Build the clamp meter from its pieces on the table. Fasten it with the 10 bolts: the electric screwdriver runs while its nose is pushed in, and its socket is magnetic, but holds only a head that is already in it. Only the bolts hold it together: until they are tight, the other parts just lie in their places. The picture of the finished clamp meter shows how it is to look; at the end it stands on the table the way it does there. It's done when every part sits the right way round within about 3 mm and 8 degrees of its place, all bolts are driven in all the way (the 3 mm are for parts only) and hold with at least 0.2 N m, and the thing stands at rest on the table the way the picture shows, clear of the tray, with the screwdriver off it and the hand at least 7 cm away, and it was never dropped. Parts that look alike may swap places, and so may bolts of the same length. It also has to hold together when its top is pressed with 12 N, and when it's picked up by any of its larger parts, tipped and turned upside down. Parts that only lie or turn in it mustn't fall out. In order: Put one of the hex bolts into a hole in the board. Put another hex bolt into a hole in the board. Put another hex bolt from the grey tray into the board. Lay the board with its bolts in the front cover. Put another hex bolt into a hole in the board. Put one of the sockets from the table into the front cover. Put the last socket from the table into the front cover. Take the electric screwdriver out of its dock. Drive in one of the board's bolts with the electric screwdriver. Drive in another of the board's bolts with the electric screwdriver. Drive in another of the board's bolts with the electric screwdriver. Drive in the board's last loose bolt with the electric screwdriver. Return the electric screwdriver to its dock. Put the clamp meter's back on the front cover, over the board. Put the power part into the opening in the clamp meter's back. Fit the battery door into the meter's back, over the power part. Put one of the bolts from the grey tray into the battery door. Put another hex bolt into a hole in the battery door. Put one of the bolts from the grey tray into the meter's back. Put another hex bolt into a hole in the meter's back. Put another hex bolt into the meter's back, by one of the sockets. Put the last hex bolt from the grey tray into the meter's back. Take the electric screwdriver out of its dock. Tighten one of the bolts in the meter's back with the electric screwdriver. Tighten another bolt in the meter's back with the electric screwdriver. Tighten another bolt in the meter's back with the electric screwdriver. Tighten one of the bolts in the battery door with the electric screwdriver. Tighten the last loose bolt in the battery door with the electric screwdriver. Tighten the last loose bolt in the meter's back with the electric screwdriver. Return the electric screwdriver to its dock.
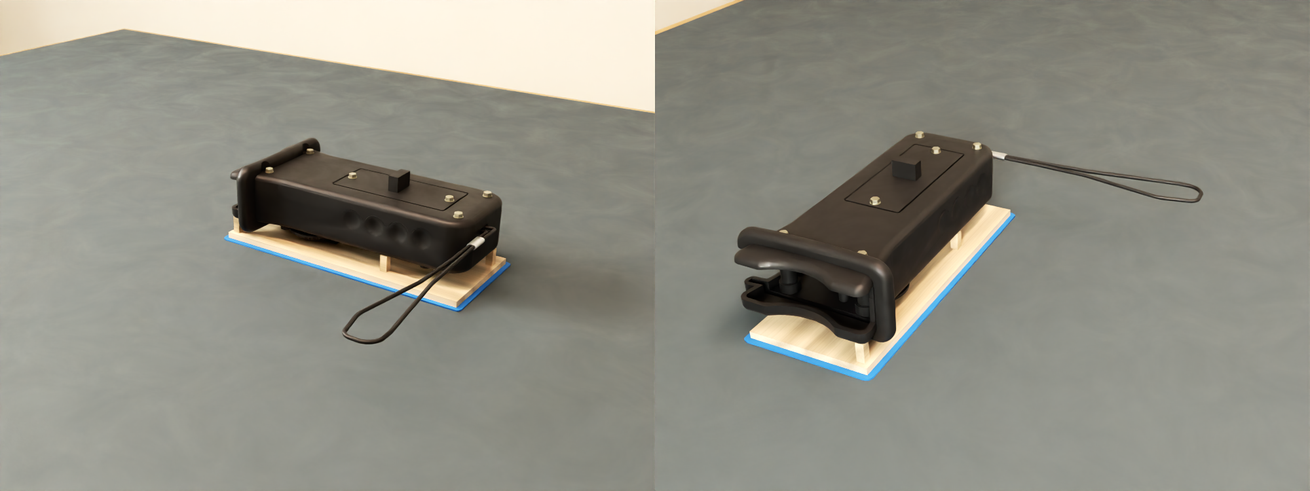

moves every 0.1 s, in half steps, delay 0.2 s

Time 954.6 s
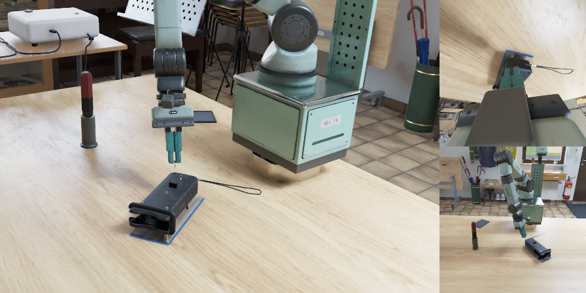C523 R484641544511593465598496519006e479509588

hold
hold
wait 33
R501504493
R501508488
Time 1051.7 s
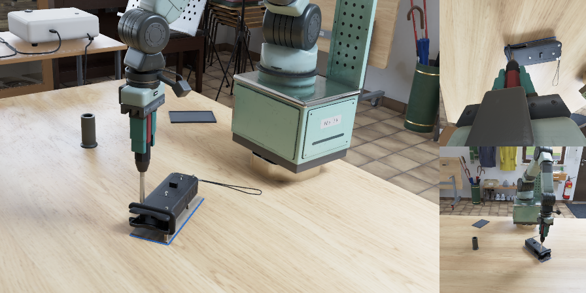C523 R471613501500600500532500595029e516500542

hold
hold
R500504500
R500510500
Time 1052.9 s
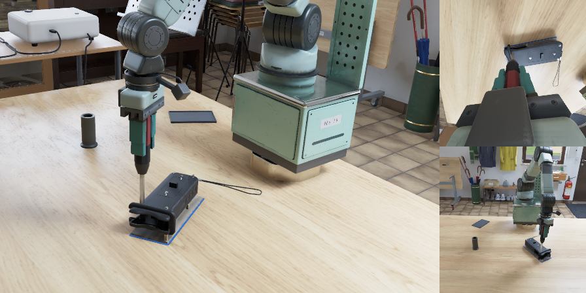C523 R471615501500600500532500595029e515501541

hold
hold
R501510502
hold
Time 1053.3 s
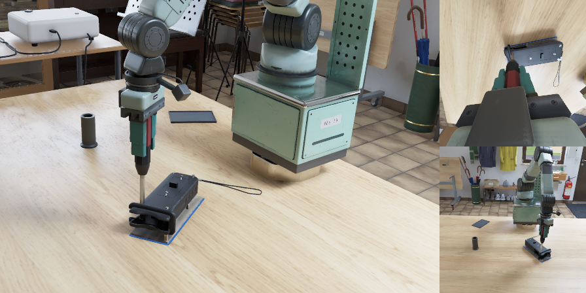C523 R471615501501600500532500595029e515501541

R501510502
hold
R501512502
hold
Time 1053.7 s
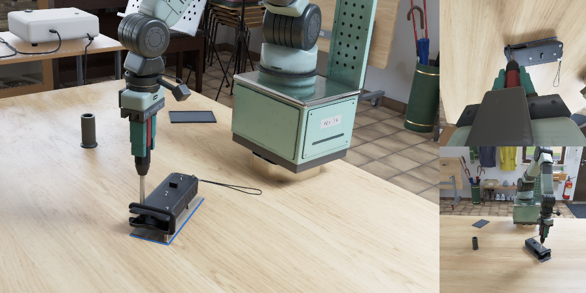C523 R471615501501600500532500595029e515501541

R501510502
hold
hold
R501510502
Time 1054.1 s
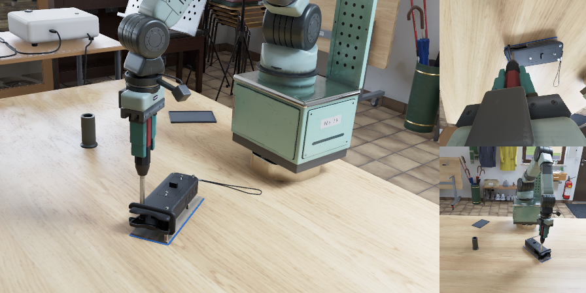C523 R471615501501600500532500595029e515501541

hold
R501510502
hold
R501510502
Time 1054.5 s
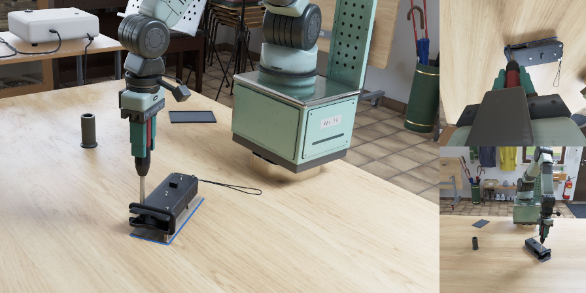C523 R471615501501600500532500595029e515501541

hold
hold
hold
hold
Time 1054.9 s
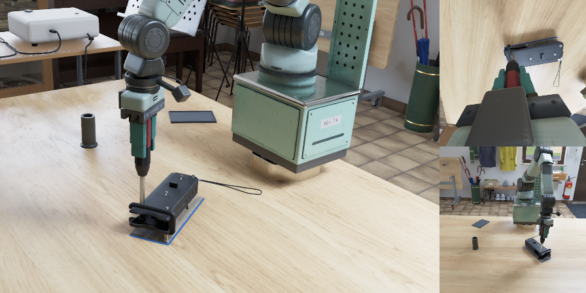C523 R471615501501600500532500595029e515501541

hold
R501510502
hold
R501510502
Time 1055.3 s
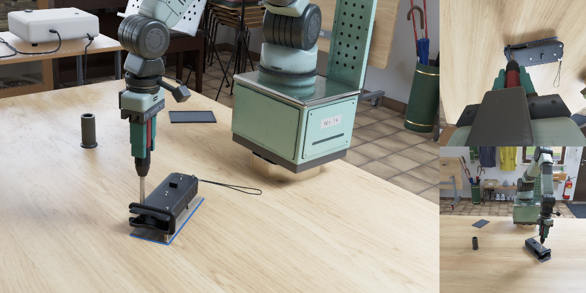C523 R471616501501600500532500595029e515501541

hold
R501510502
hold
R501512502
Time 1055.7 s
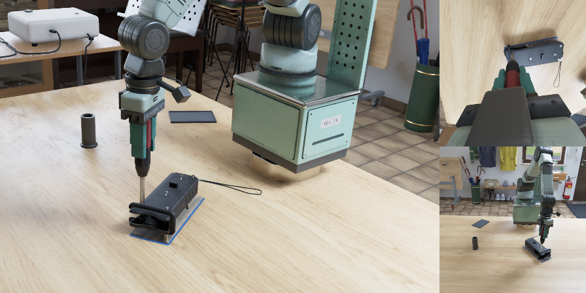C523 R471616501501600500532500595029e515501541

hold
hold
R501510502
hold
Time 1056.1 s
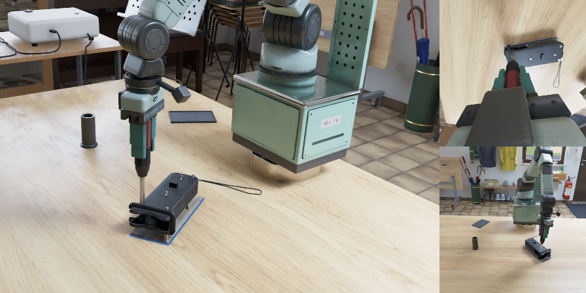C523 R471616501501600500532500595029e515501541

hold
hold
hold
hold
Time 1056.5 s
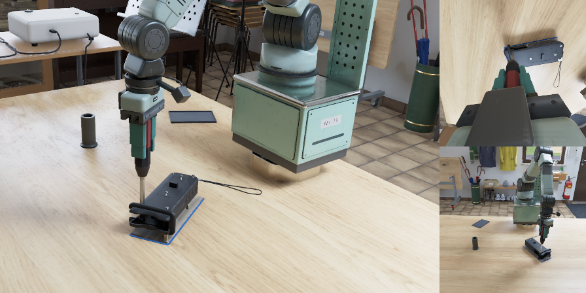C523 R471616501501600500532500595029e515501541

hold
Re504506489
hold
hold
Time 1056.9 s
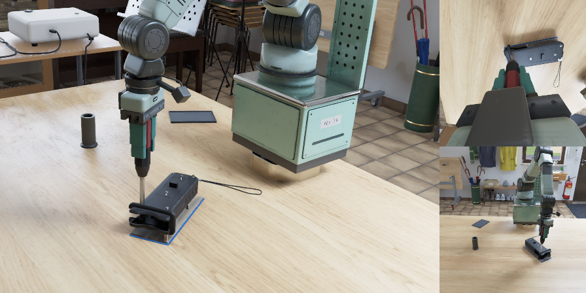C523 R471616501501600500532500595029e515501541

R501502502
R500490500
R500484500
R500488500
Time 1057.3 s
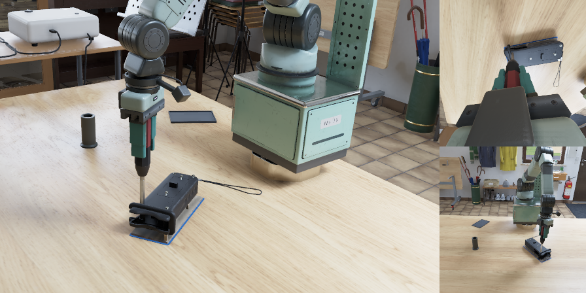C523 R471615501501600500532500595029e516501541

hold
hold
hold
hold
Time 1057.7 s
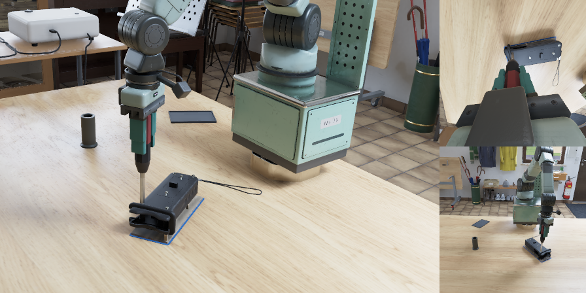C523 R471613501501600500532499595029e517500541

hold
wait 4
R500494500
R500488500
R509482496
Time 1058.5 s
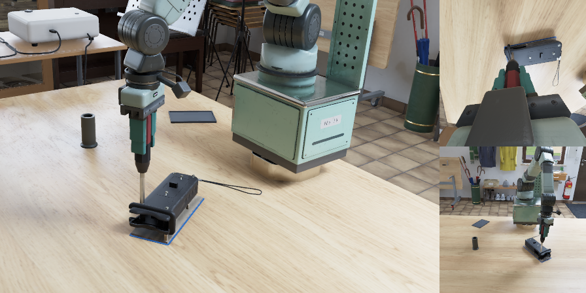C523 R471613501501600500532499595029e517500541

R523478493
R538482491
R546488489
R542494486
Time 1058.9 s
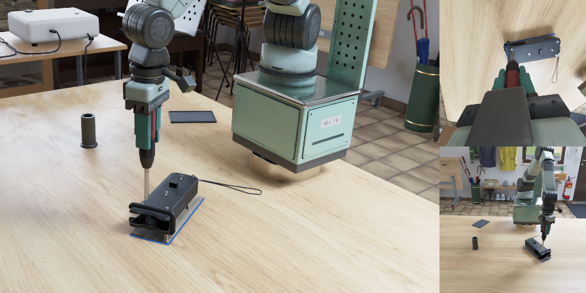C523 R475609500501600500532500595029e520498542

R532496489
R519496493
hold
hold
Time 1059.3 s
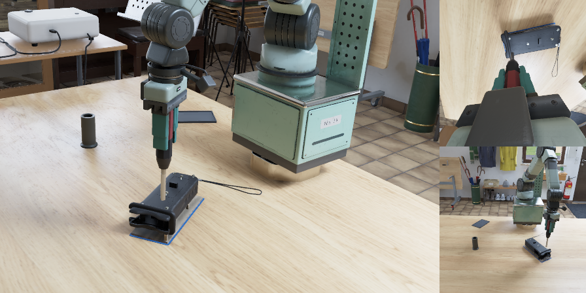C523 R483609498500600500532500595029e525496542

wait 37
R504506498
R509516496
R511522495
hold
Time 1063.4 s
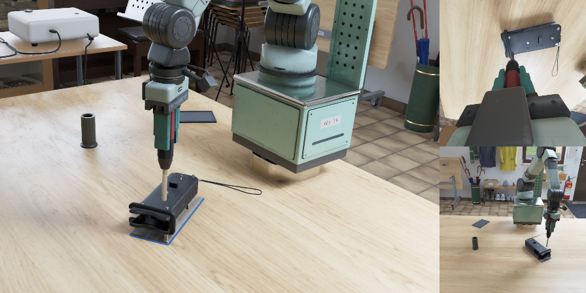C523 R483610497501600500532500595029e524497541

R502502499
hold
hold
hold
hold
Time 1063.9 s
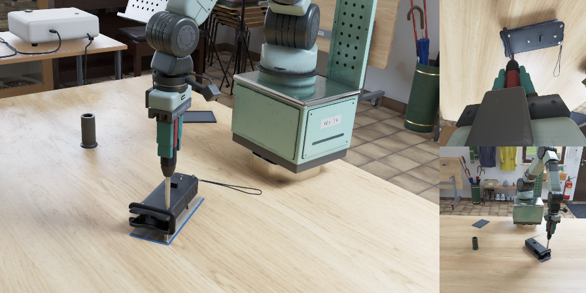C523 R484612497501600500532499595029e524498540

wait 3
R499500498
R499502498
hold
R498500501
R499498503
R499498503
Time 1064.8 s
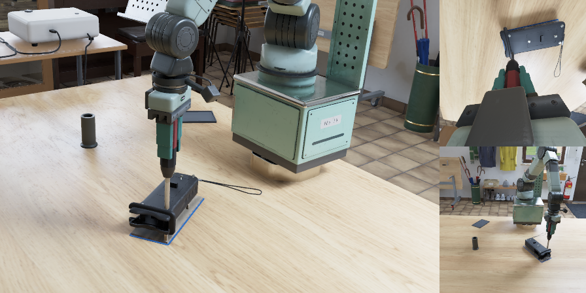C523 R484613497501600500532500595029e524498540

R498498501
R497500499
hold
hold
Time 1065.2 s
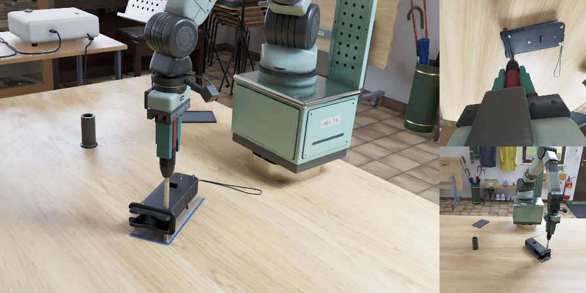C523 R484613497501600500532499595029e524498540

hold
hold
hold
hold
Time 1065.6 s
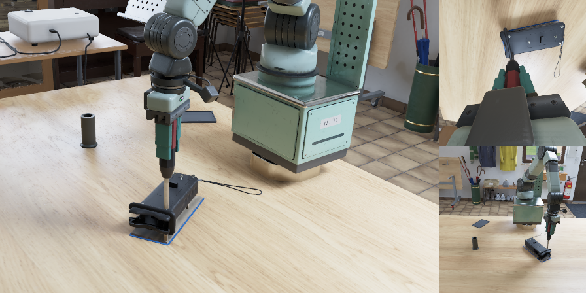C523 R484613497501600500532499595029e524498540

hold
hold
R500500500
R500506500
R500510500
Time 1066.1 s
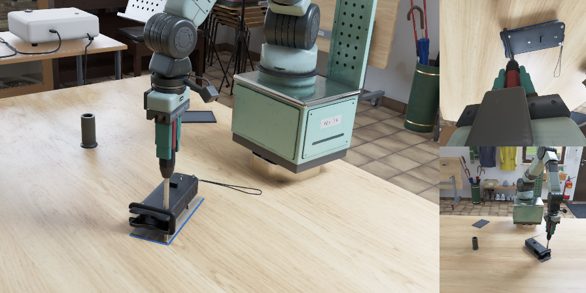C523 R484613497501600500532499595029e524498540

R500512500
R500512500
R500508500
R500508500
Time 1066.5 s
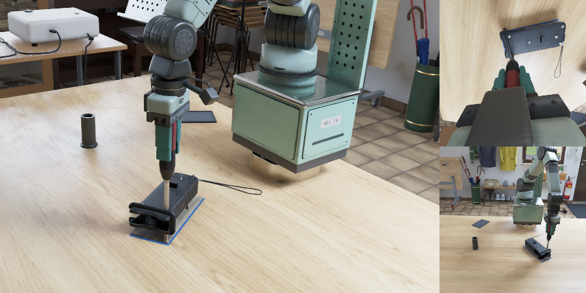C523 R484614497501600501532499595029e523499539

hold
hold
R500510500
hold
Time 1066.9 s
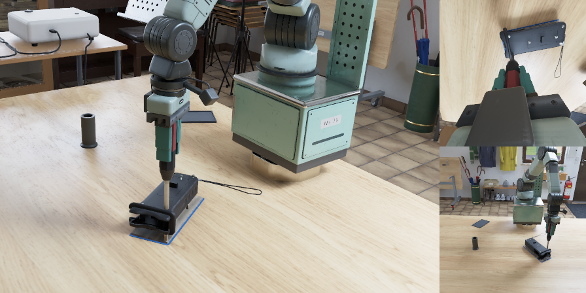C523 R484614497501600501532499595029e523499539

hold
hold
R500510500
hold
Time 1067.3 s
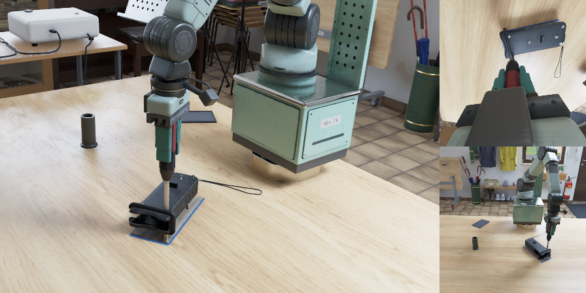C523 R484615497501600501532499595029e523499539

hold
R500510500
hold
hold
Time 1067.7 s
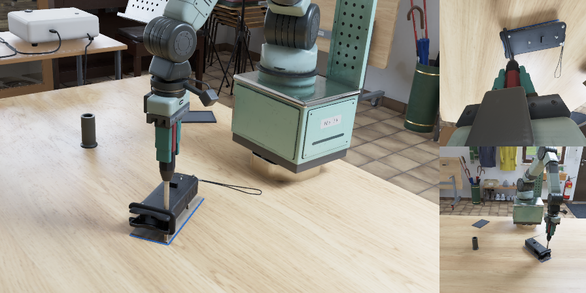C523 R484615496501600501532499595029e523499539

R500510500
hold
hold
R500510500
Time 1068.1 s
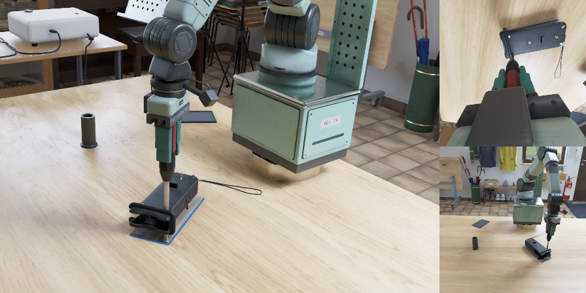C523 R484615496501600501532499595029e523499539

hold
hold
hold
hold
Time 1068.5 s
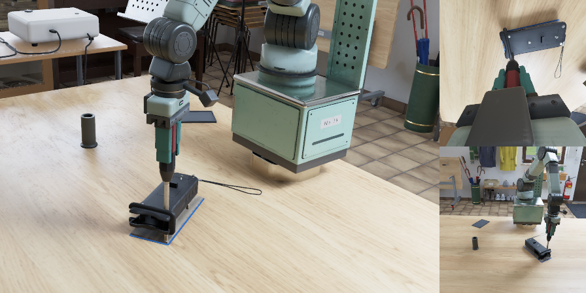C523 R484615496501600501532499595029e523499538

hold
hold
hold
hold
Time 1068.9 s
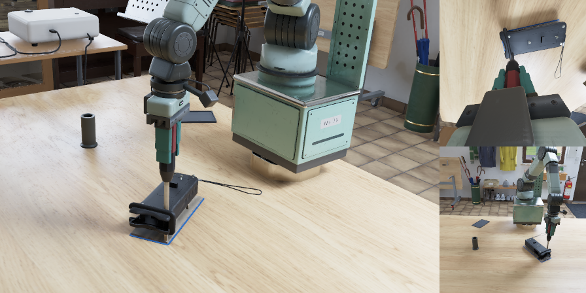C523 R484615496501600501532499595029e523499538

R500508500
R500510500
hold
hold
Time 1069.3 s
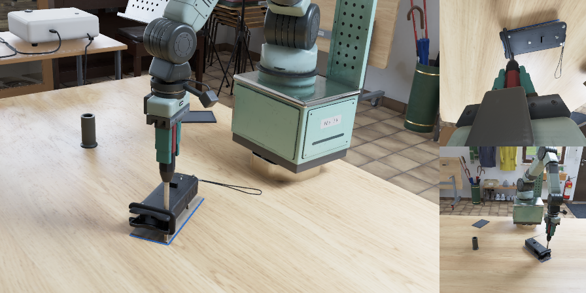C523 R484615496501600501532499595029e523500538

R500510500
hold
hold
R500510500
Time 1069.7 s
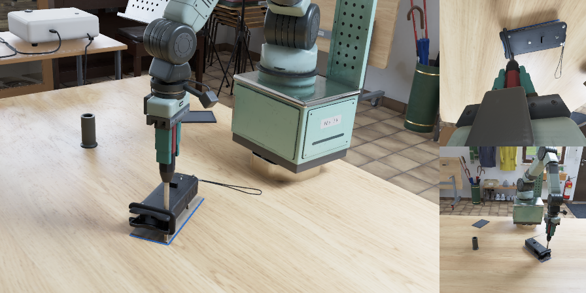C523 R484616497501600501532499595029e523500538

hold
hold
hold
hold
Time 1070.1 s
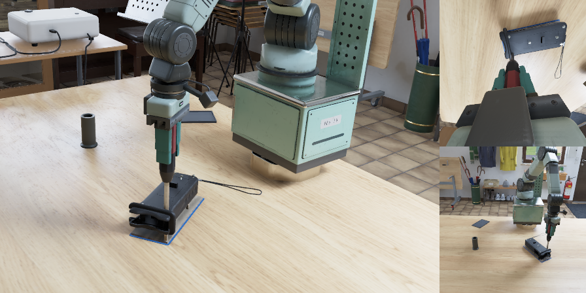C523 R484616497501600501532499595030e523500538

hold
hold
hold
hold
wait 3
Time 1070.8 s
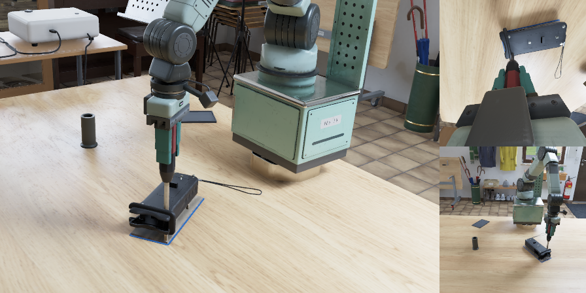C523 R484616497501600501532499595030e523500538

hold
hold
R500504500
R500494500
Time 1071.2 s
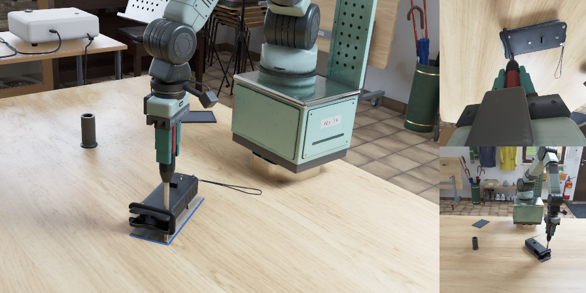C523 R484616497501600501532499595030e523500538

R500484500
R500486500500500500500
hold
hold
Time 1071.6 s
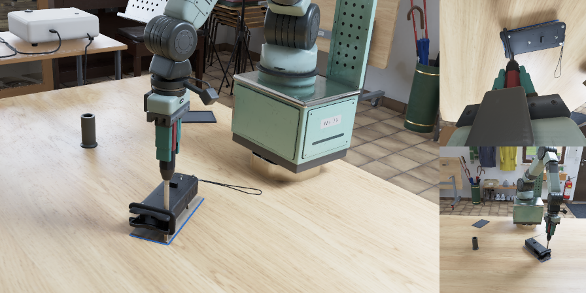C523 R484613497501600501532499595030e524498539

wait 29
R500494500
R499488503
R497484508
R496484520
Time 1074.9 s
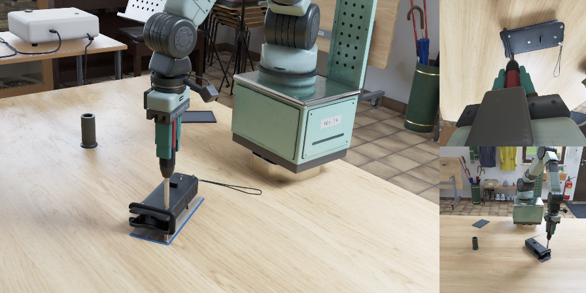C523 R484612497501600501532499595030e524498540

R496486538
R494488552
R489490556
R486492553
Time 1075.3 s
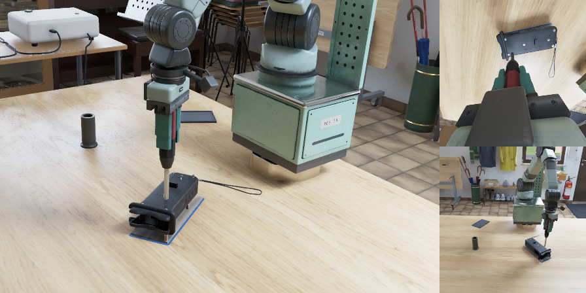C523 R483610504501600501532499595030e524494545

R489496541
R494498529
hold
R500498504
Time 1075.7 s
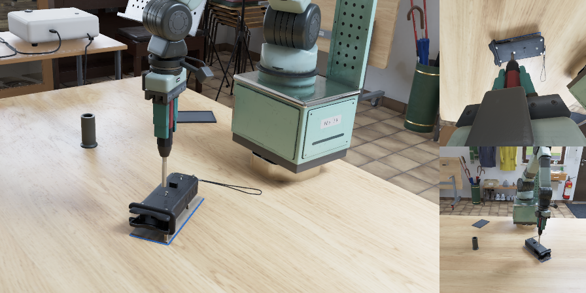C523 R481609513501600501532499595030e523491550

hold
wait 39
R502502499
R505512497
R512520497
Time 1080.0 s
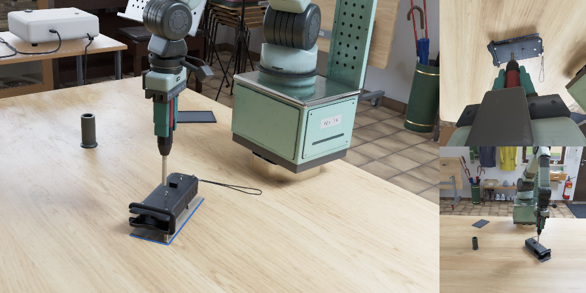C523 R481609514501600501532499595030e523491550

R510514497
hold
hold
hold
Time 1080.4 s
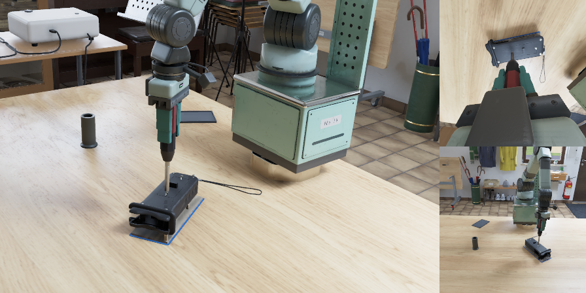C523 R482612513501600501532499595030e523492548

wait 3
R499500498
R499502498
R498502501
hold
R497500499
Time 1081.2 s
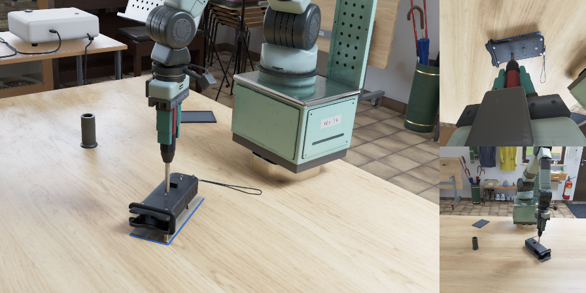C523 R482613513501600501532499595030e522493548

R496500497
hold
R500500500
hold
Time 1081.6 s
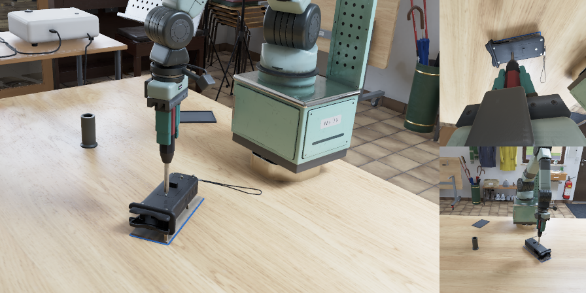C523 R482613513502600501532499595030e522493548

hold
R498500501
hold
hold
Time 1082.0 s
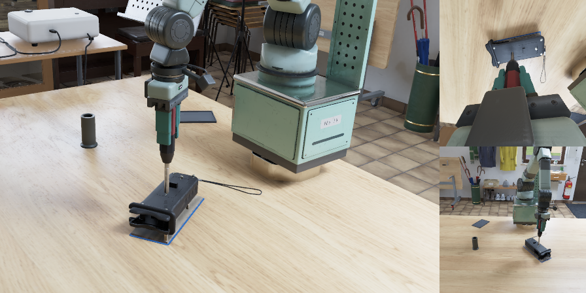C523 R482613513502600501532499595030e522493548

hold
hold
hold
hold
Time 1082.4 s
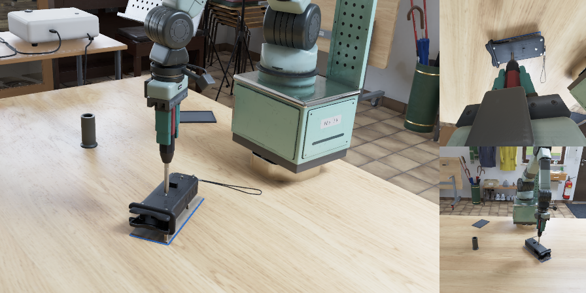C523 R482613513502600501532499595030e522493548

R500504500
R500506500
R499508503
R499508503
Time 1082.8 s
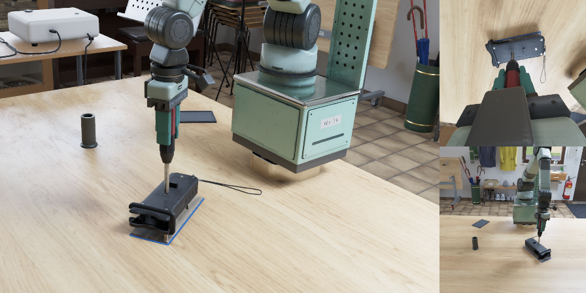C523 R482613513502600501532499595030e522493548

hold
R500508500
hold
R498508501
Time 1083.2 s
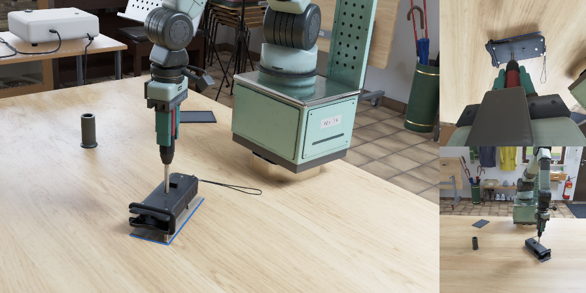C523 R482614513502600501532499595030e521493547

R498508501
hold
R501510502
hold
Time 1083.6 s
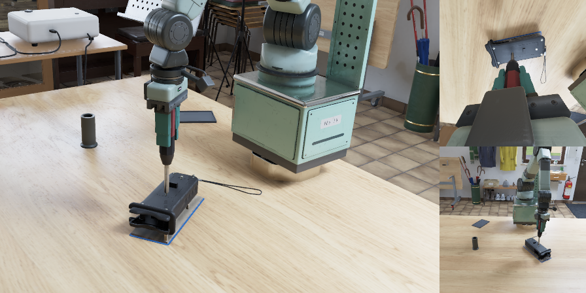C523 R482614513502600501532499595030e521493547

hold
hold
R498508501
hold
